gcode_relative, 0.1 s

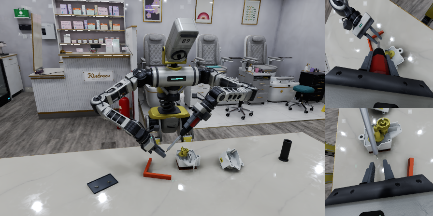R 440 -151 73, 1 70 -72, 100 -1 1, 24. L 440 -24 210, 0 -65 -76, -50 66 -56, 34. Base. Camera 1327 -342 645, -92 19 -34, 20 98 1

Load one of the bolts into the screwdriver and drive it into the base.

T1 G91 G1 X0.0 Y0.0 Z0.0 A0.0 B0.0 C0.0 S9.9
T2 G91 G1 X-0.2 Y0.8 Z-0.1 A0.0 B0.0 C0.0 S23.6
